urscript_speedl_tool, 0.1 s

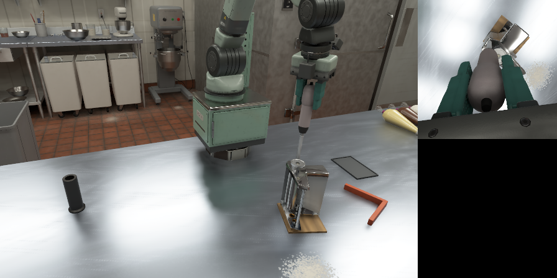R 264 234 704, 9 99 12, 75 1 -66, 35. Camera 579, 1 44 90, 100 -1 0

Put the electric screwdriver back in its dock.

speedl(in_tool([0.007, 0.001, -0.016, 0.00, 0.00, 0.00]), a=5)
rq_move(252)
